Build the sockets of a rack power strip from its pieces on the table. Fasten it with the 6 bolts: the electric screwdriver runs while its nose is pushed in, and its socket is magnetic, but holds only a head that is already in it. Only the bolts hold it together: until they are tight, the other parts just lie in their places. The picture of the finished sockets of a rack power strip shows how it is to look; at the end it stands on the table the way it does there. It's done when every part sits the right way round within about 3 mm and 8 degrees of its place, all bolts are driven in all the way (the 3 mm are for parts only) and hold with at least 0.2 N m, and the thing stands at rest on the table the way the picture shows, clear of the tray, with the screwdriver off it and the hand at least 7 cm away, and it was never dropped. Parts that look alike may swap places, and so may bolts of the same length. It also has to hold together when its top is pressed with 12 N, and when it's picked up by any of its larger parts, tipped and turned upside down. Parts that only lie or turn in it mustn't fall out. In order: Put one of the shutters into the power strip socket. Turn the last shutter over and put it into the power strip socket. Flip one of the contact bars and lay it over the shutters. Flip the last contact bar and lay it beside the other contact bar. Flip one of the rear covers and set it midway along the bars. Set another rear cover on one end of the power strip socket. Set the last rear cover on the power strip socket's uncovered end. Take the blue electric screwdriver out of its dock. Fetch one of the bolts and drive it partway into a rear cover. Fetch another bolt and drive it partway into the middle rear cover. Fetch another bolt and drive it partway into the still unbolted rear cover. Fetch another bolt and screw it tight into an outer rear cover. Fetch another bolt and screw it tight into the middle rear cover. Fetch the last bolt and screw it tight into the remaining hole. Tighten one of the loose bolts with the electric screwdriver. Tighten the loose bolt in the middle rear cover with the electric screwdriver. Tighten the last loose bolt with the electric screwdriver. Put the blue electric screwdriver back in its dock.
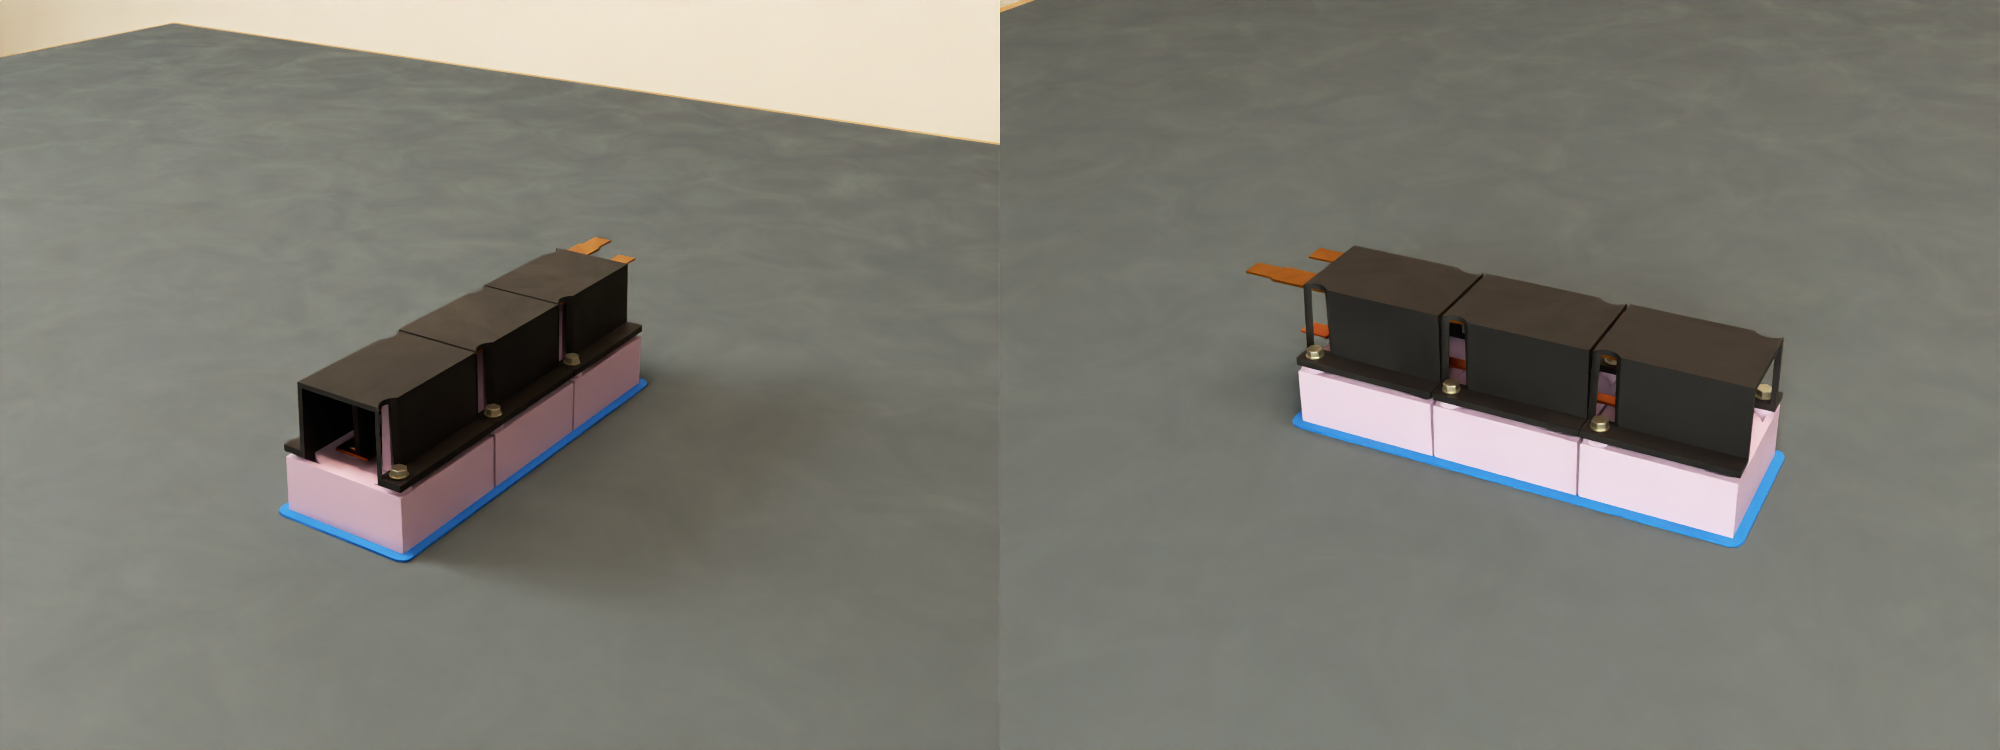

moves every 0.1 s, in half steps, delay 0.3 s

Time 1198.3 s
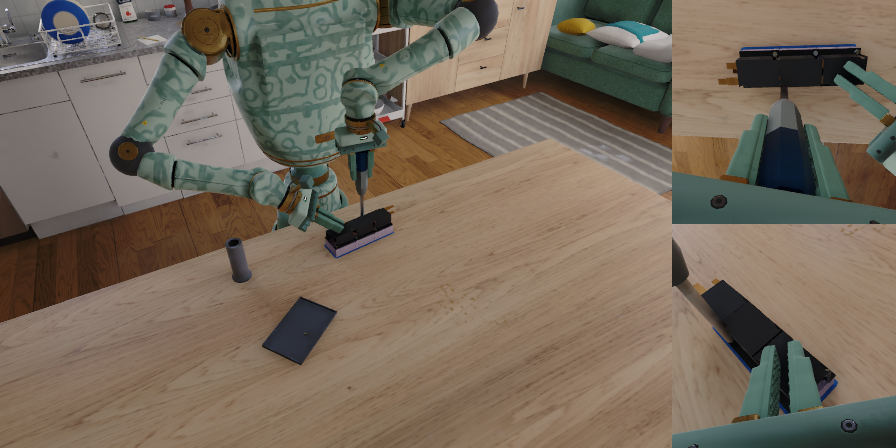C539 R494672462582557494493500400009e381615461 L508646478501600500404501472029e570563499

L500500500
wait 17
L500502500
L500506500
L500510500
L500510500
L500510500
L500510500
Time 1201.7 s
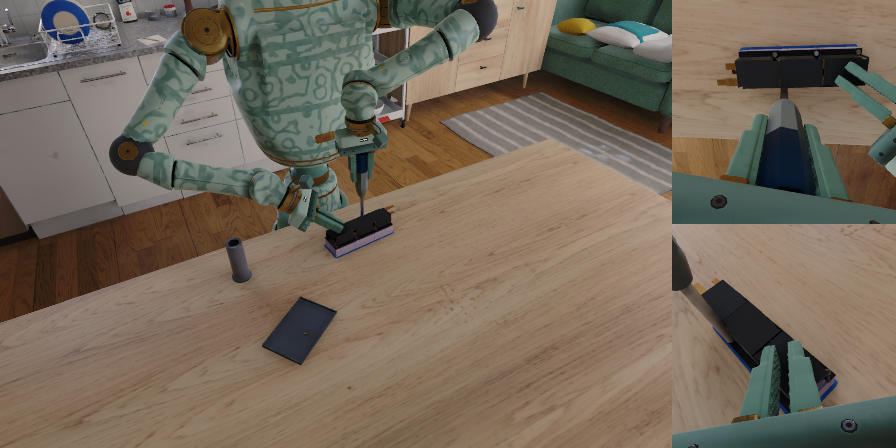C539 R494672462582557494493500400009e381615461 L508647478501600500404501472029e570564499

hold
hold
hold
hold
hold
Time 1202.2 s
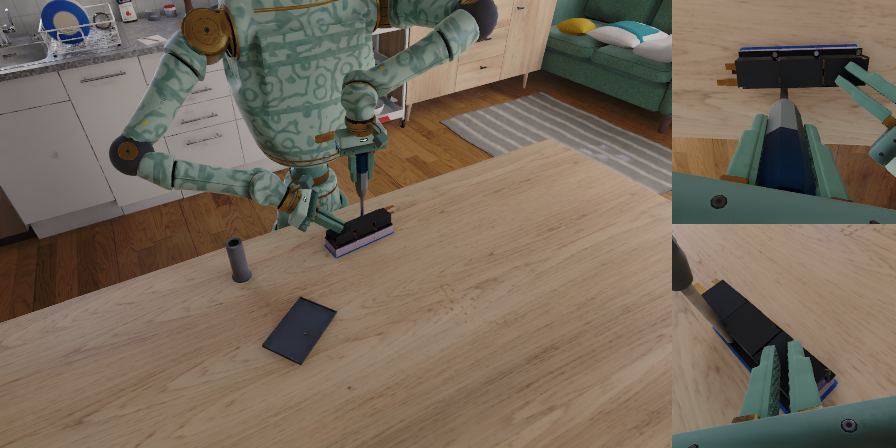C539 R494672462582557494493500400009e381615461 L508647478501600500404501472029e570564499

L500506502
hold
L500508500
hold
hold
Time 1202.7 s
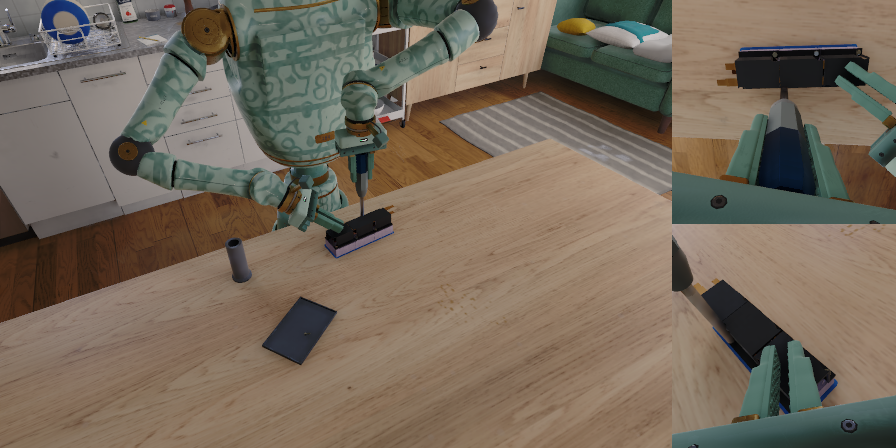C539 R494672462582557494493500400009e381615461 L508647478501600500404501472029e570564499

hold
hold
hold
hold
hold
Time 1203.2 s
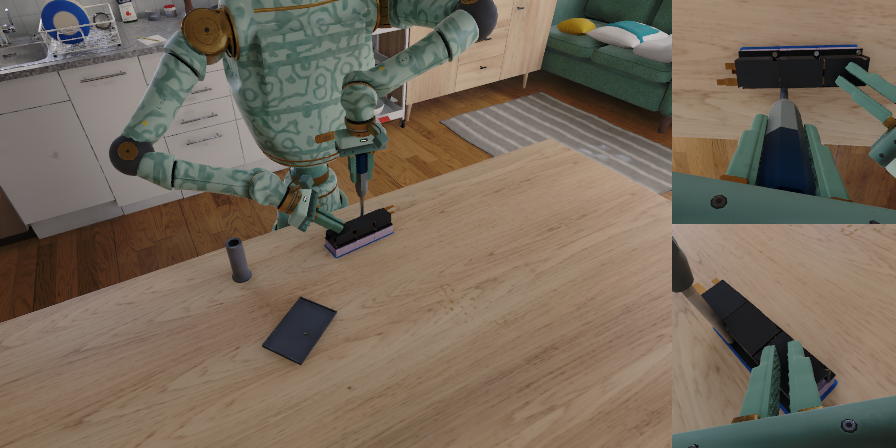C539 R494672462582557494493500400009e381615461 L508648478501600500404501472029e569564499

hold
hold
hold
hold
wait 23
L500504500
